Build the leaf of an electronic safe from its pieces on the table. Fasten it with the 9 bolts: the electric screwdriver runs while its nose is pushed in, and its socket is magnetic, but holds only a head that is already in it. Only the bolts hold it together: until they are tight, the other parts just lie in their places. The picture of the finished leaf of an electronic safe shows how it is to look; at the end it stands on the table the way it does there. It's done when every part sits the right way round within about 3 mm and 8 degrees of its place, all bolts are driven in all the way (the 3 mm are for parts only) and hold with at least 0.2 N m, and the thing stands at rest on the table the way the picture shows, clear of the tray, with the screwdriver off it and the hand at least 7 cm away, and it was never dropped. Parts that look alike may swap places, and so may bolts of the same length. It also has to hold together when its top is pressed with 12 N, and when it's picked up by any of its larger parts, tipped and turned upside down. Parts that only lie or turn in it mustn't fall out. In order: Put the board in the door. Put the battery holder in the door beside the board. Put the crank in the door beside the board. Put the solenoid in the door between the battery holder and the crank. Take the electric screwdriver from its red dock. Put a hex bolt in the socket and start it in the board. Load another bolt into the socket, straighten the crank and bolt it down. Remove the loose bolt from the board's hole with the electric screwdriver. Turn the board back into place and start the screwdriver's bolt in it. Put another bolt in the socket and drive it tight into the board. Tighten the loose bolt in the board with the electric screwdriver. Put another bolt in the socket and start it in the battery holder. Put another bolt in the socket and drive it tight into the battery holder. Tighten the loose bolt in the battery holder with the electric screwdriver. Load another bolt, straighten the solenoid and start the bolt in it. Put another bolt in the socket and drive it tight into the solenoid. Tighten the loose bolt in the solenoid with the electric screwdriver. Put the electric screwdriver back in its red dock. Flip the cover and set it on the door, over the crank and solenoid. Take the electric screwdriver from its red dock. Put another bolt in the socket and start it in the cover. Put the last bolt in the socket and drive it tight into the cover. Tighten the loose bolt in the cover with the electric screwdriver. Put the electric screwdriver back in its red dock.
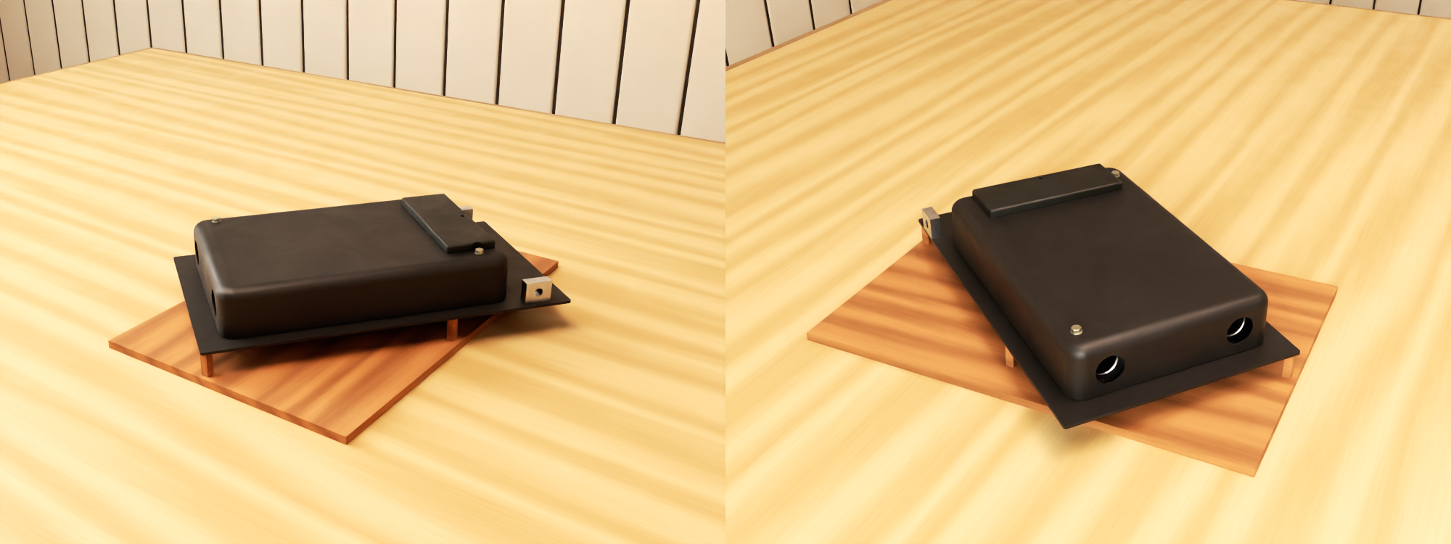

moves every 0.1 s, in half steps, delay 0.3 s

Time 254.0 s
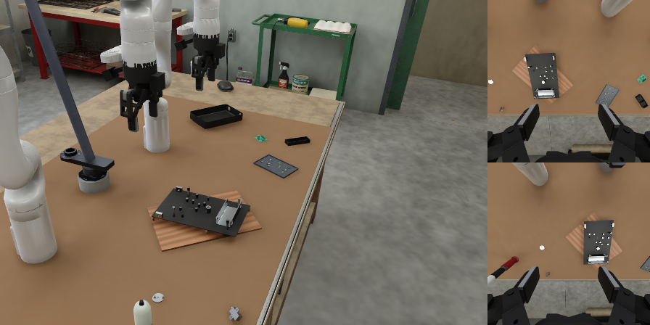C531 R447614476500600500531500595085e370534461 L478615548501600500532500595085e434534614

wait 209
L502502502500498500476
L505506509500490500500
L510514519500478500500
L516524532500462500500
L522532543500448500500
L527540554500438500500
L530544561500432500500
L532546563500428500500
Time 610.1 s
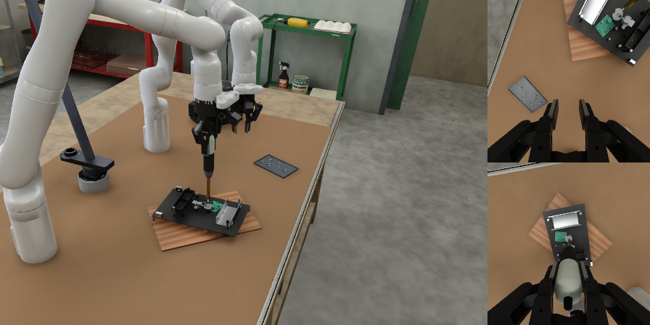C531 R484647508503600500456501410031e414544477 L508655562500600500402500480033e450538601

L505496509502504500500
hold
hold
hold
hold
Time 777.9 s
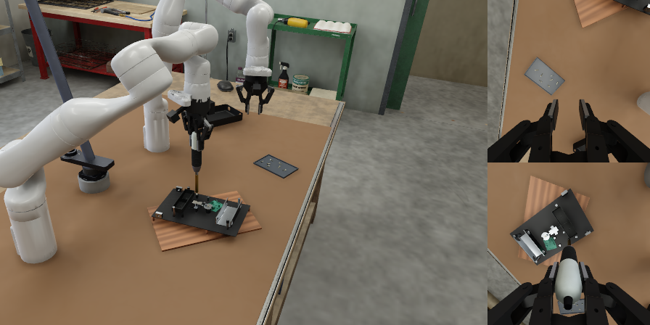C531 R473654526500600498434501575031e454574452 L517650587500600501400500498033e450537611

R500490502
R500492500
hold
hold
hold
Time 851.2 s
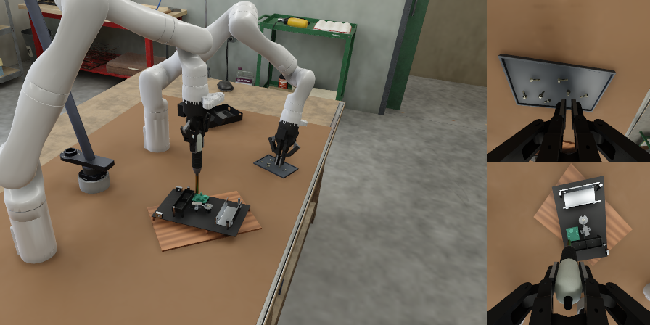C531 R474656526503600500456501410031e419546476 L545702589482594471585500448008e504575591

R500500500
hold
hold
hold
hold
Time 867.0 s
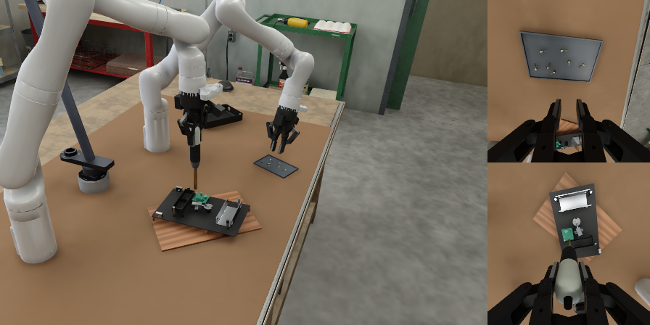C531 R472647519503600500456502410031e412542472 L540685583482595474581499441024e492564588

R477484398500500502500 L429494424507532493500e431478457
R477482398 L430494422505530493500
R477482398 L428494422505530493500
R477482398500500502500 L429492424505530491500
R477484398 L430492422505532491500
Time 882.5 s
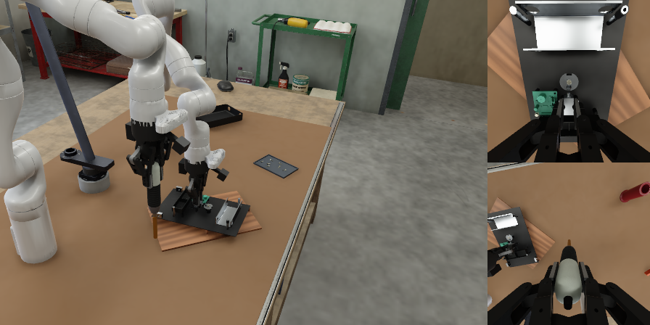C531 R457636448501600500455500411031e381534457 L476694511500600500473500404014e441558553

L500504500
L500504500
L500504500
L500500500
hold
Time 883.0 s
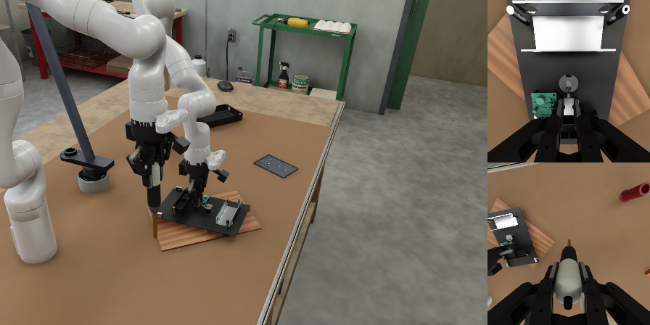C531 R457636448501600500455500411031e381534457 L476695511500600500473500404014e441559553

hold
hold
hold
hold
hold
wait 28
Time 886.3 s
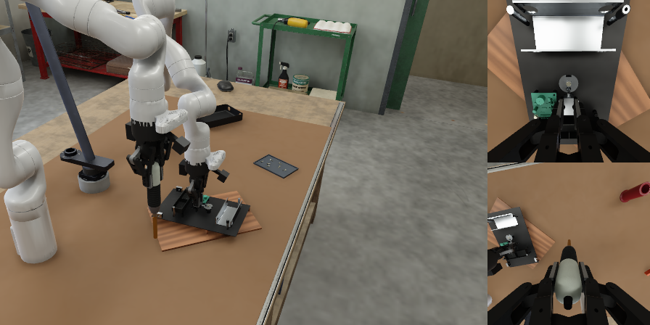C531 R457636448501600500455500411031e381534457 L476695511500600500473500404014e441559553

hold
hold
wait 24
L500500500500500500514
L500500500500500500506
hold
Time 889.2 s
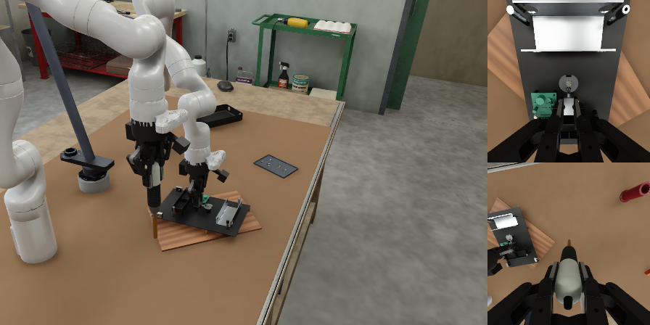C531 R457636448501600500455500411031e381534457 L476695511500600500473500404014e441559553

hold
hold
hold
hold
hold
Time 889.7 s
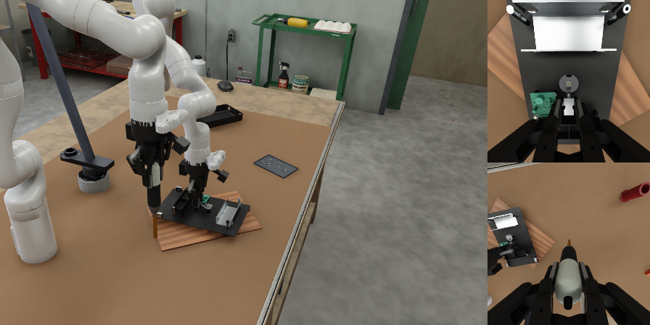C531 R457636448501600500455500411031e381534457 L476695511500600500473500404021e441559553

hold
hold
hold
hold
hold
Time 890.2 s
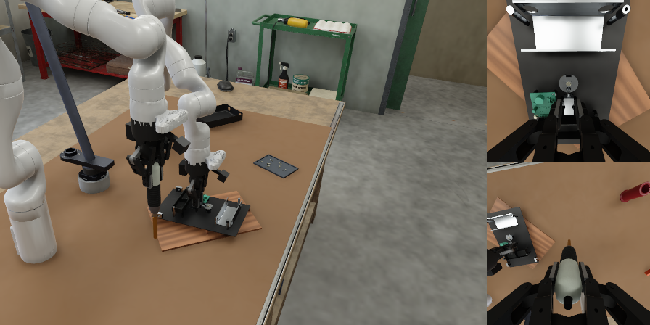C531 R457636448501600500455500411031e381534457 L476695511500600500473500404021e441559553

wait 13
L500498500
L500494500
L500488500
L500474500
L502462500
L506448503500498502500
L511446511502498502488
L525450525501496504500
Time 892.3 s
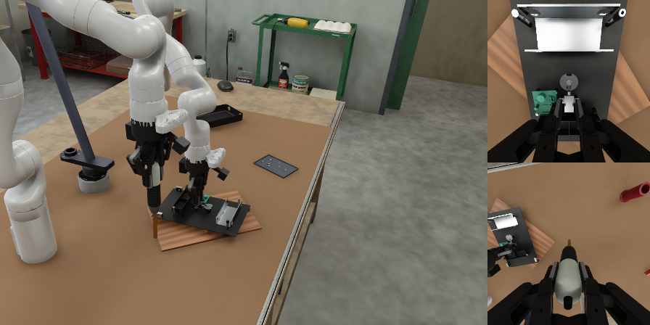C531 R457636448501600500455500411031e381534457 L476693511500600500473500404021e441557554

L539466541503494506500
L557484556503492508500
L564500565503490508500
L571510572503488508500
L571512572503490510500
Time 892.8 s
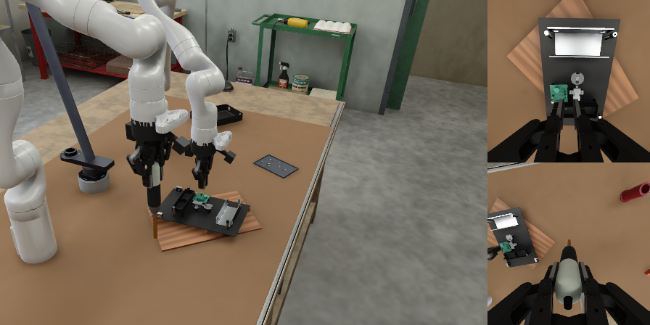C531 R457636448501600500455500411031e381534457 L481680516498600501475500403006e442552562

L571510572503490510500
L571510570501490510500
L571510570501488510500
L573512574501488510500
L571510570501490510500e561524514
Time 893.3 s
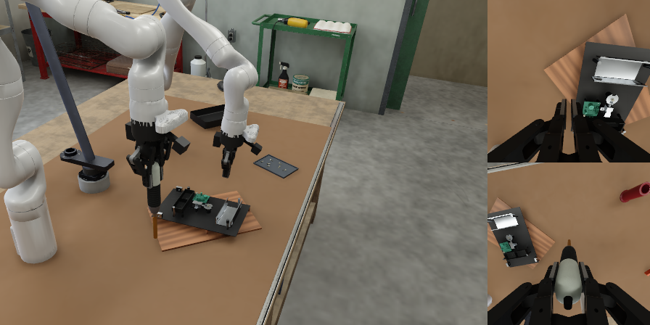C531 R457636448501600500455500411031e381534458 L498682534489599502484500401007e456553567

L571512572503490510500
L571510570501490508500
L573510572501488508500
L571510570501490510500
L569508570501490510500
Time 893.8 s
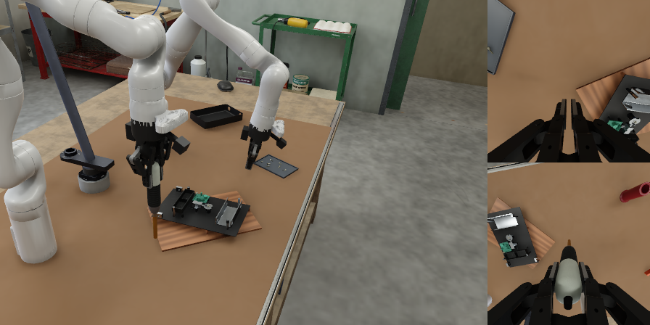C531 R457636448501600500455500411031e381534457 L517684553480598501494500400007e473559571

L571508572499488510500
L569510572499490510500
L564514567499490510500
L555520556499492508500
L543526542501494504500
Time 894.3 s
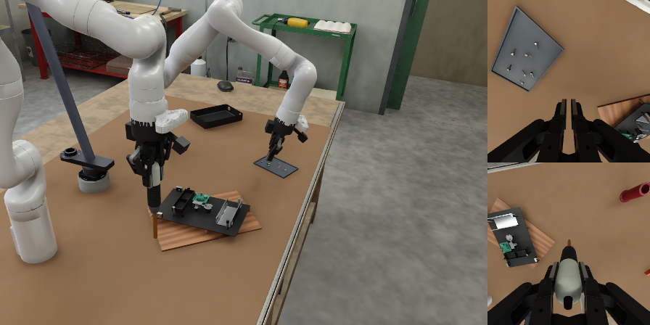C531 R457636448501600500455500411031e381534458 L536686571472596499504500400007e492568579

L527534524500496502500
L513540510500498502500
L505544507
L500540498
L500532498
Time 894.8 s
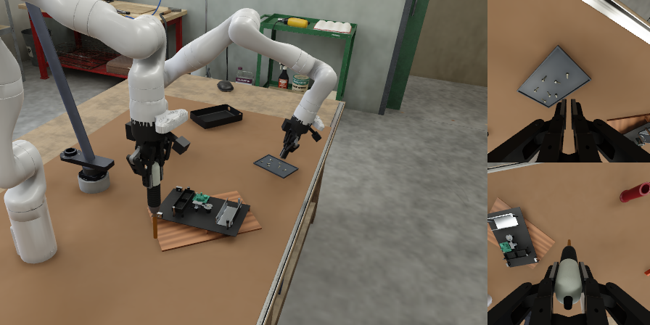C531 R457636448501600500455500411031e381534457 L548692584466594497510500400007e506580587

L500524498
L500516498
hold
hold
hold
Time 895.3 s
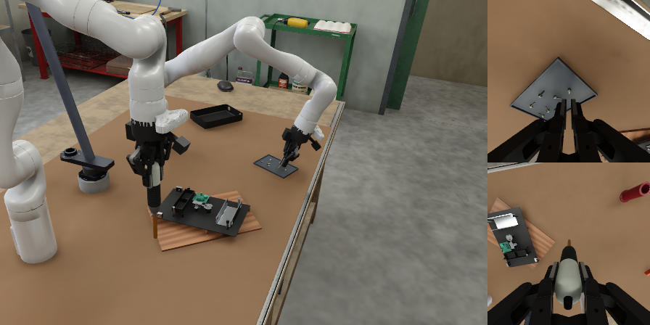C531 R457636448501600500455500411031e381534457 L549701585465594497510500401007e509586587

hold
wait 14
L498504500500504500500
L498510500500506498500
L496514499500506498500
L500512500
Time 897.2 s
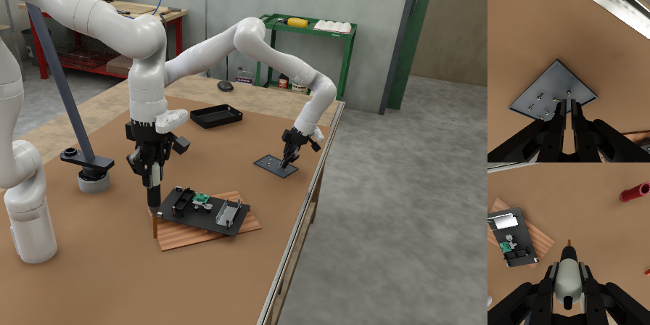C531 R457636448501600500455500411031e381534457 L549702585466594497510500401007e510586587

L500508500
hold
L500504500
L500504500
L500506500
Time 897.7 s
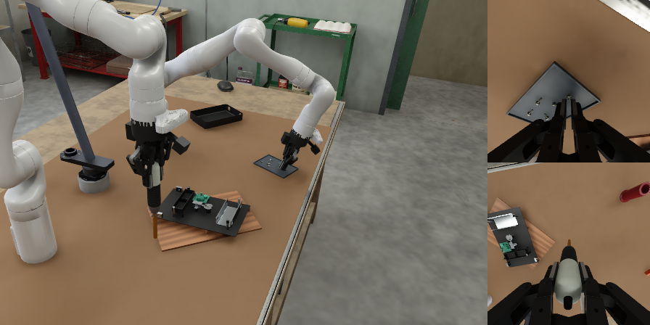C531 R457636448501600500455500411031e381534457 L549705585466594498507500400007e510587586

hold
L500500500
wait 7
L500500500500500500495
hold
hold
L500500500500500500490
hold
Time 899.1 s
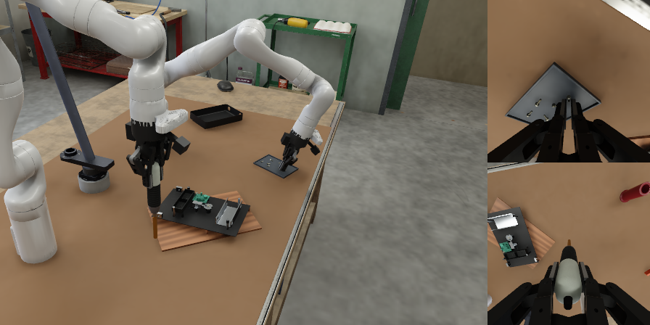C531 R457636448501600500455500411031e381534457 L549705585466594498507500400007e510587586

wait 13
R503498508 L500498500
R506496519 L500492500
R513494540 L500480500
R518494561 L500466500
R523492584 L497454496496506501500
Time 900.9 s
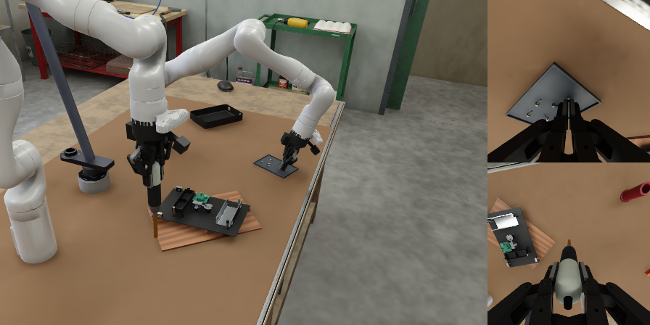C531 R457636449501600500455501411031e381534458 L549705585466594498507500400002e510587586

R528490594500500498500 L491446491492514503500
R531488601 L480448485483528506500
R531490603 L469456478475542509500
R528492594 L459472472468550510500e500482542
R525492586500500498500 L458480468464552509500e508484564
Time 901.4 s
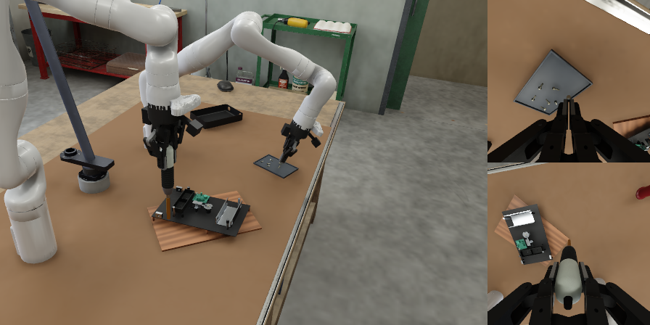C531 R463634468501600500455501411031e385535458 L547694584465594496500496400002e507582588

R524492578 L460484470461552507500e513490570
R524492578 L460486470459552507500e513496570
R524492576500500498500 L460486468459552505500
R524492578 L460488468459550503500
R524492578 L460488468459548503500
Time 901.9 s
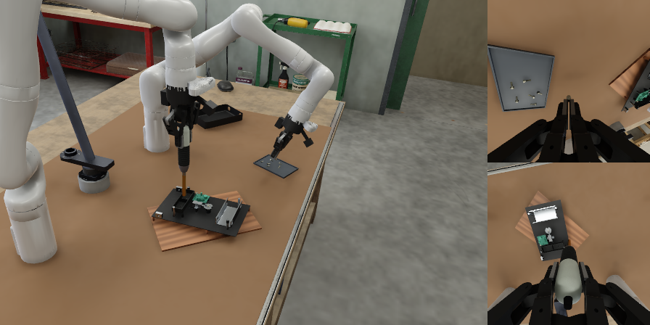C531 R469632492502600500455501411031e396537461 L537688576455589487457466416002e507576600

R524494576 L460488470457548502500
R524492576 L460486470456548500500
R524492578500500498500 L458486470454546500500
R522494578 L460484470454546498500
R521498573 L460486470452544498500
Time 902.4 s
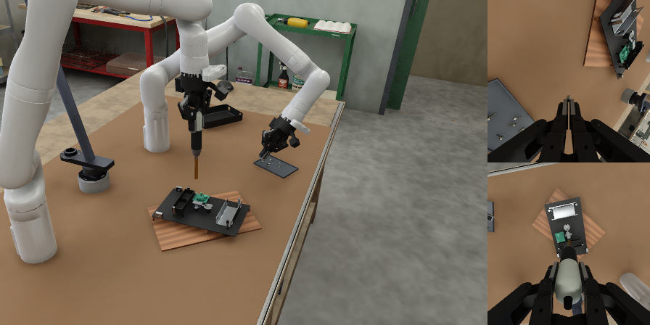C531 R475630512502600500455501411031e408540468 L527685568446581478428442461002e509577610

R519500567 L458486468450544495500
R517504555 L460488470450542495500
R513508540 L458486468448540493500
R510510528500500498500 L460486468448538493500
R504510517 L460486468447538491500
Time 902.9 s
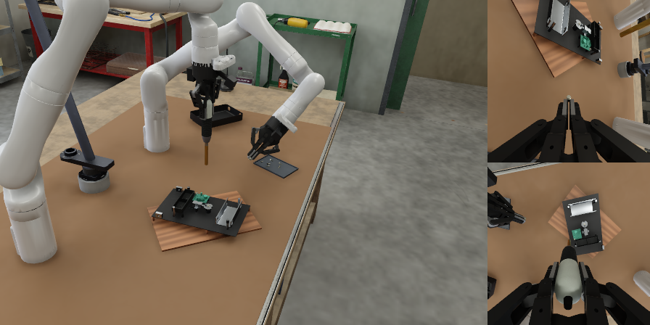C531 R481630531503600500455501411031e419546478 L516681560438572468422441520002e511579619

R501510508 L460488468447536491500
R500508502 L460488468445534489500
R500506500 L454490466445534489500
R500502500 L450498465451530489500
R500502500 L450508467465520493500
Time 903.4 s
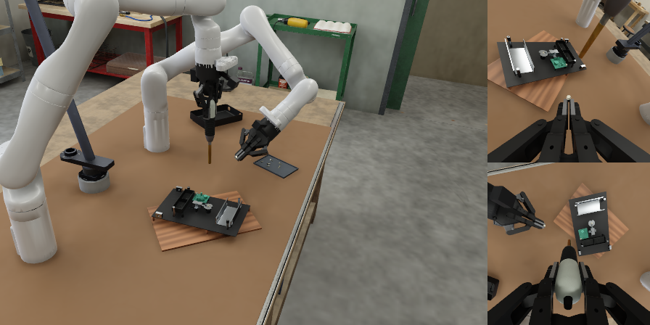C531 R482633536504600500455502411031e422549483 L506678551431561460433469568002e514584628

L452518469478510495500
L455524474
L464524479
L474518484500500500500
L483510490
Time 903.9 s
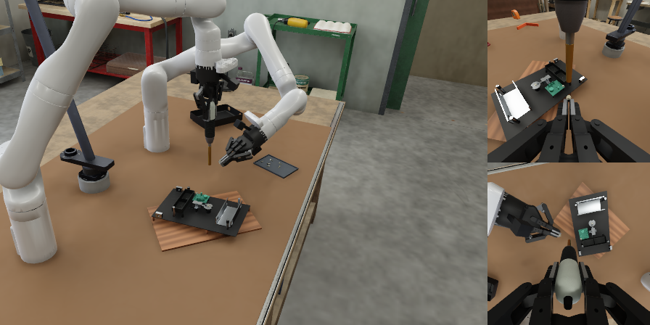C531 R482634536504600500455502411031e422549483 L493679542427552455448500585002e517592633

L493506495
hold
hold
L500500500
hold
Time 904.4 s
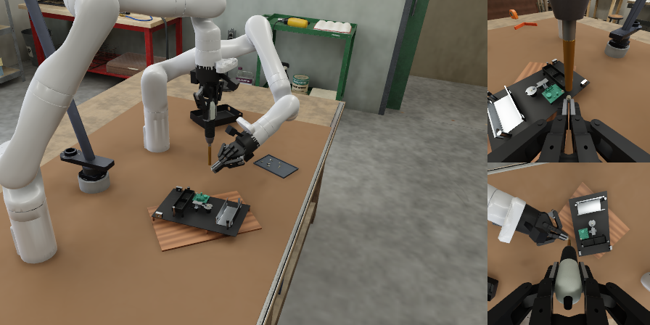C531 R482634536504600500455502411031e422549483 L488683539427552455448500585002e518593631

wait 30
R502500500
R506502503
R507506505
R507506505
R506506503
hold
R500502500
R500502500
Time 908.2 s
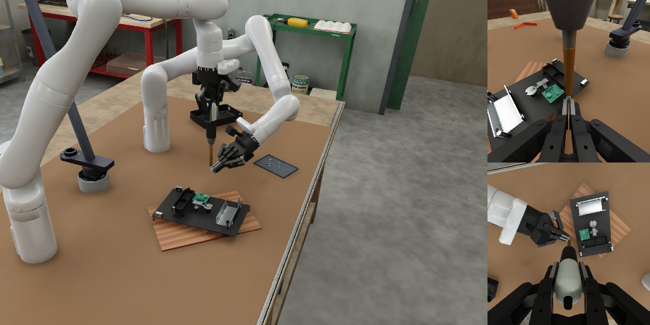C531 R484635537504600500455501411031e424550484 L488683539427552455448500585002e518593631

R500502500
R500502500
R500502500
R498502500 L500498500
R500504500
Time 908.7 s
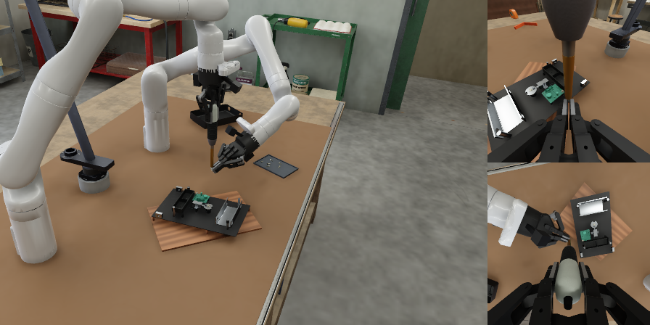C531 R484636537504600500455502411031e424550484 L488683539427552455448500585002e518593631

R500498500 L500498500
hold
hold
hold
hold
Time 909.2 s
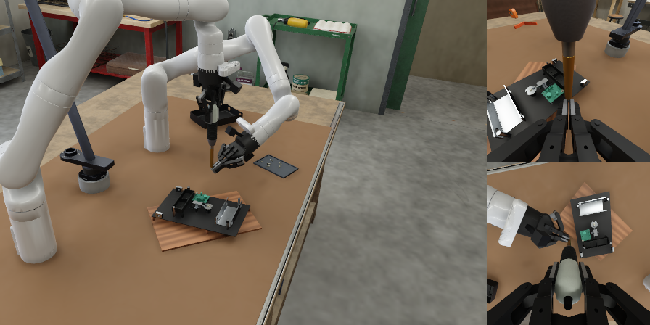C531 R484636537504600500455502411031e424550484 L488683539427552456448500585002e518593631

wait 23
R498500500
hold
R498498500
R500498500500504500500
R500498500500516500500
R500498500500528500500
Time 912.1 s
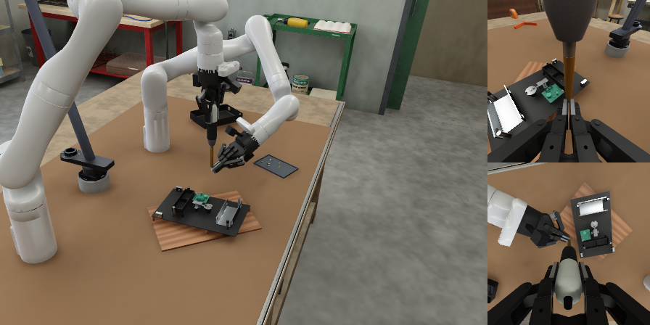C531 R484636537504600500455502411031e424550484 L488683539427552455448500585002e518593631

R500498502500536500500
R500500502500536500500
R500500502500536500500
R500500500500536500500
R502500500500536500500
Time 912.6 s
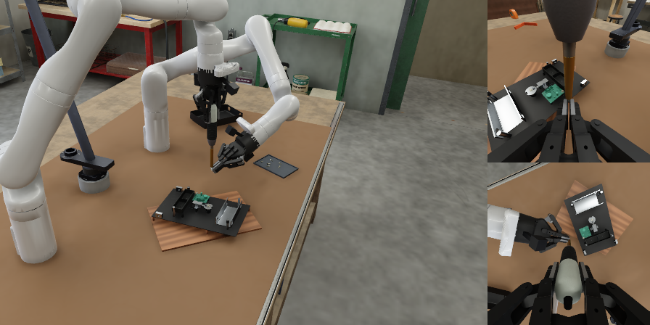C531 R484636537504600499437502422031e423550485 L488683539427552455448500585002e518593631

R502500500500536502500
R500500500500536500500
R500500500500536500500
R500498500500536500500
R502498500500536500500
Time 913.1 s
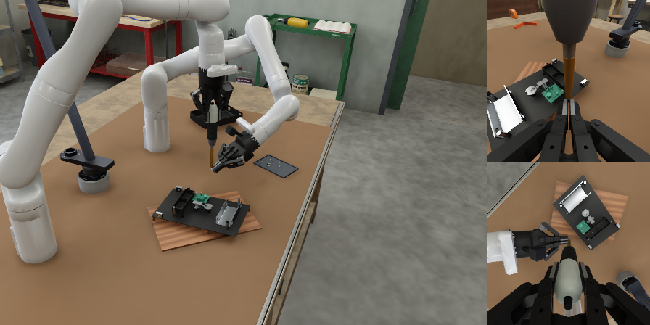C531 R484636537503600498415502447031e423550488 L488683539427552456448500585002e518593631

R500498502500536500500
R502500502500536500500
R502500500500536500500
R500500500500536500500
R500500500500530500500
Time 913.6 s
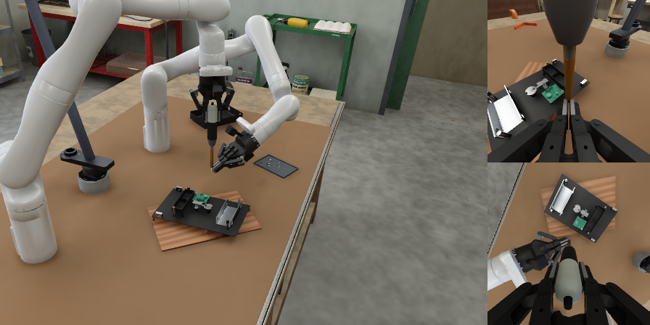C531 R484637538503600497403502478031e422551490 L488683539427552455448500585002e518593631

R500500500500518500500
hold
hold
hold
Re487500519
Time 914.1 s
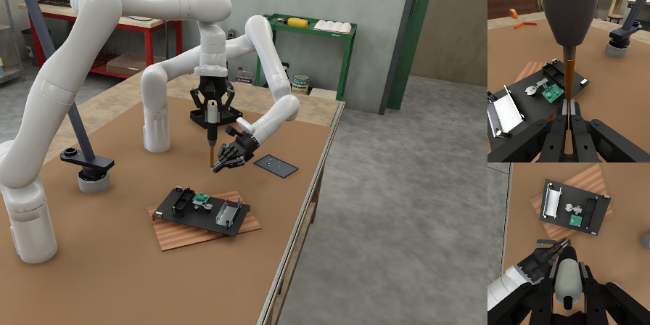C531 R484637538502600497400502502031e421551492 L488683539427552456448500585002e518593631

hold
hold
hold
hold
hold
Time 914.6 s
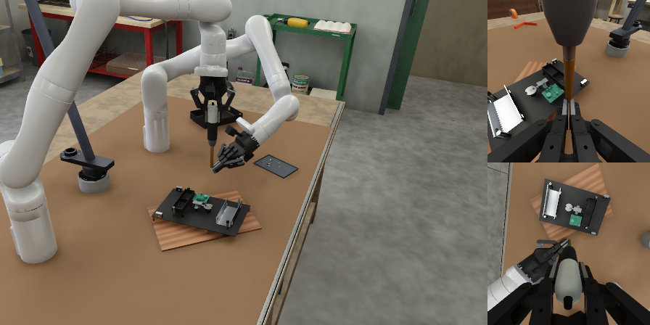C531 R484637538502600497400502502031e420551494 L488683539427552455448500585002e518593631

hold
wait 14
L500500500500500500514
L500500500500500500505
hold
hold
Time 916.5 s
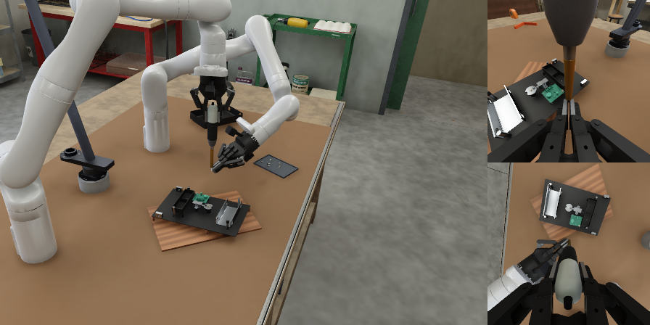C531 R484637538502600497400502502031e420551495 L488683539427552455448500585002e518593631

hold
hold
hold
hold
hold
hold
